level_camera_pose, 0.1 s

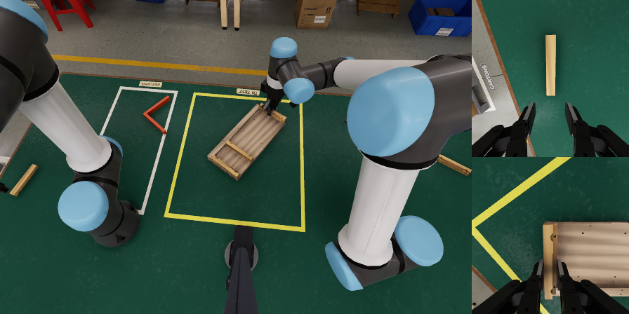R 141 786 629, 0 100 0, -62 0 -79, 18. L -768 756 297, -1 100 0, 95 1 -31, 47. Camera 845, 0 88 47, 100 0 0
R535696407500600500438500421018 L308689324499600500595501469047

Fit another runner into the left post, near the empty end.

R535698407499600500438500421010
